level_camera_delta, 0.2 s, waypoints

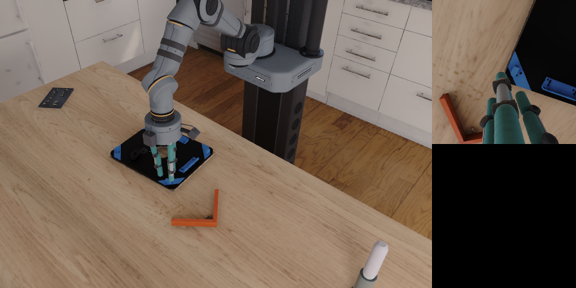R -149 804 835, -1 100 -4, -48 3 88, 32. Base. Camera 1651, 0 64 77, 100 0 0

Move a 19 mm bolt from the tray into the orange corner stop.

R460498534499503500500 B500500500
